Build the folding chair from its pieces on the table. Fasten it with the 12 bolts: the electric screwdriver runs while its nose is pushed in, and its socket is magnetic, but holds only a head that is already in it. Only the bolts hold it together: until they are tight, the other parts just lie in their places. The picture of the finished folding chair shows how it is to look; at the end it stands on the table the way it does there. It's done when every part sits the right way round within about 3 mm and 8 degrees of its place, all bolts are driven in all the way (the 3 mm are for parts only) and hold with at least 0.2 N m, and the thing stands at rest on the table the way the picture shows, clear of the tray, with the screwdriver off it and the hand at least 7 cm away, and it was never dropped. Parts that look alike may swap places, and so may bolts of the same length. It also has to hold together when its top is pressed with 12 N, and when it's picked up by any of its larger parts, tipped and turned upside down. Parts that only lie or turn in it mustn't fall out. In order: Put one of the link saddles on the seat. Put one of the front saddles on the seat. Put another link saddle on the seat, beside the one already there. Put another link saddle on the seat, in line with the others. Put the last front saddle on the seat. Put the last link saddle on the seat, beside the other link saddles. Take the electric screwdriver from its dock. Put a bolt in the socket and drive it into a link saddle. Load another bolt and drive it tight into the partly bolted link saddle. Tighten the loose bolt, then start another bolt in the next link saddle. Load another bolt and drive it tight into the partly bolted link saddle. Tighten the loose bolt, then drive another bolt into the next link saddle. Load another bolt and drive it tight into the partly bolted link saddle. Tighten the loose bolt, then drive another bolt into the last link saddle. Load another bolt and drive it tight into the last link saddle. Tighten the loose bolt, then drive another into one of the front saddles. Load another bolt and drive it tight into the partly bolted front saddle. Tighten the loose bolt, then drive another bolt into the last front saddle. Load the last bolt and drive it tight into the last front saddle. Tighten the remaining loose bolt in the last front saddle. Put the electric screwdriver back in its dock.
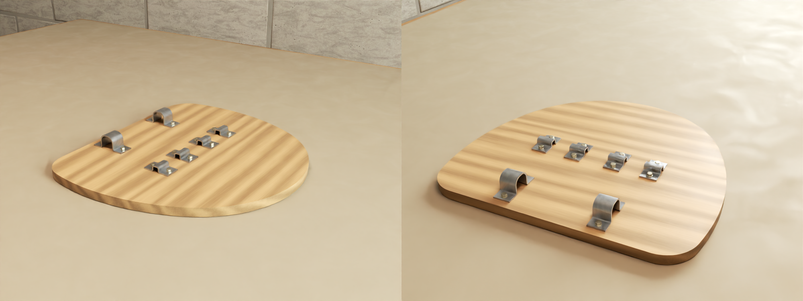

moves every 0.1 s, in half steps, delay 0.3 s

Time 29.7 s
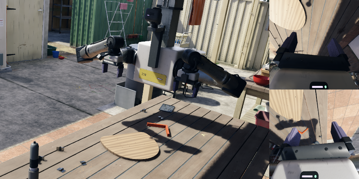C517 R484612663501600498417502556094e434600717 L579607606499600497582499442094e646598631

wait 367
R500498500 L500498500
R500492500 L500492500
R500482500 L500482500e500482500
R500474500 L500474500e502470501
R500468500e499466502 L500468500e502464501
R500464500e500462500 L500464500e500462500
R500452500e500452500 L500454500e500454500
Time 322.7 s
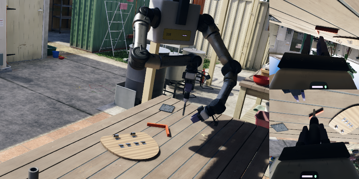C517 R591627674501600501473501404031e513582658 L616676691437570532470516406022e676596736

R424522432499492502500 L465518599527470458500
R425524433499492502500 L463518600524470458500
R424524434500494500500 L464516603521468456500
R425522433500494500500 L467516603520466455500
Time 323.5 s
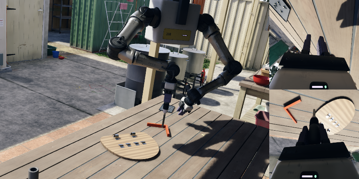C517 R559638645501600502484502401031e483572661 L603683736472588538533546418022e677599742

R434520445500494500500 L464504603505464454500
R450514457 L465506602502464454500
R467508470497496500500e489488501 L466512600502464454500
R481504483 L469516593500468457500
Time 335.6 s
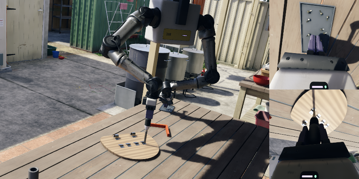C517 R539655627500600501490501401031e477573664 L587689784518590539591500458002e653619764

L498496499
hold
hold
hold
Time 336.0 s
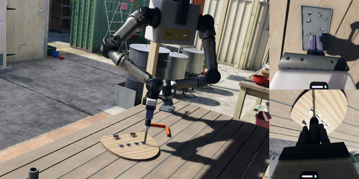C517 R539655627500600501490501401031e477573664 L587686784518590540591500458002e654619763

hold
hold
hold
hold
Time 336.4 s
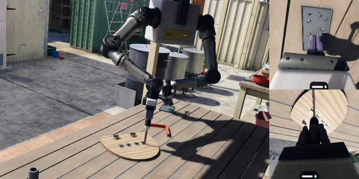C517 R539655627500600501490501401031e477573664 L587686784518590540591500458002e654619763

hold
R499484502
R498454503
R499444502
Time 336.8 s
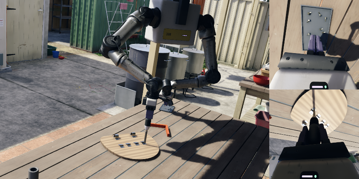C517 R539655627500600501490501401031e477573664 L587686784518590540591500458002e654619763

R501452498
R501474498
R500490500
hold
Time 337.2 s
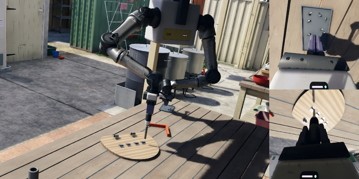C517 R539646627500600501490501400031e474569664 L587686784518590540591500458002e654619763

hold
hold
hold
hold
hold
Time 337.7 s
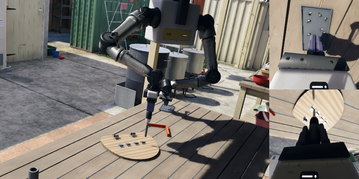C517 R539645627500600501490501401031e473569664 L587686784518590540591500458002e654619763

hold
hold
hold
hold
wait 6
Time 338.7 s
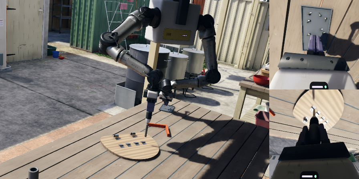C517 R539645627500600501490501401031e473569664 L587686784518590540591500458002e654619763

hold
hold
hold
hold
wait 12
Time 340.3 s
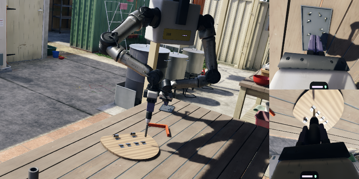C517 R539645627500600501490501401031e473569664 L587686784518590540591500458002e654619763

hold
hold
hold
L500500500
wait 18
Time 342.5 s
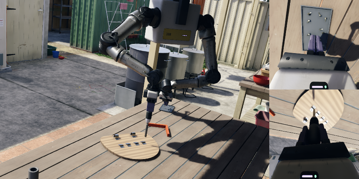C517 R539645627500600501490501401031e473569664 L587686784518590540591500458002e654619763

hold
hold
hold
hold
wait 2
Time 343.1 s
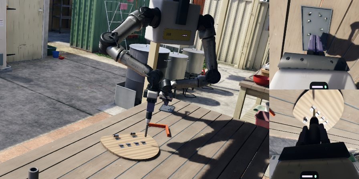C517 R539645627500600501490501401031e473569664 L587686784518590540591500458002e654619763

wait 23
R500504500
R501510498
R501520498e508504496
R501524496
R500522497
R500518500
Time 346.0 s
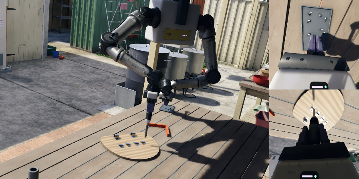C517 R539646627500600501490501401031e474570664 L587686784518590540591500458002e654619763

R500512500
R498506499
R498504499
hold
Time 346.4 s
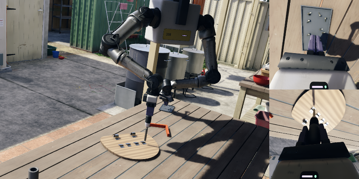C517 R539651627500600501490501401031e476571664 L587686784518590540591500458002e654619763

R500502500
hold
R500500500
R501500498
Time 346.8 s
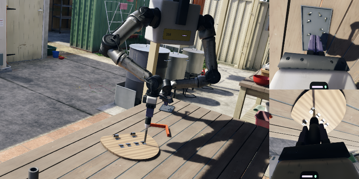C517 R539652627500600501490501401031e476572664 L587686784518590540591500458002e654619763

hold
R500500500
R499500502
R499502502
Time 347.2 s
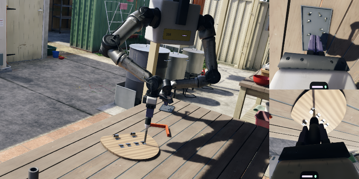C517 R539653627500600501490501401031e476572664 L587686784518590540591500458002e654619763

hold
hold
hold
hold
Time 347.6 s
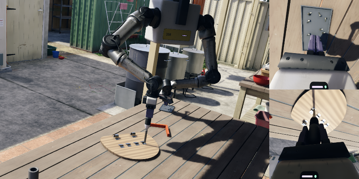C517 R539654627500600501490501401031e476572664 L587686784518590540591500458002e654619763

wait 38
R499500502
hold
hold
hold
hold
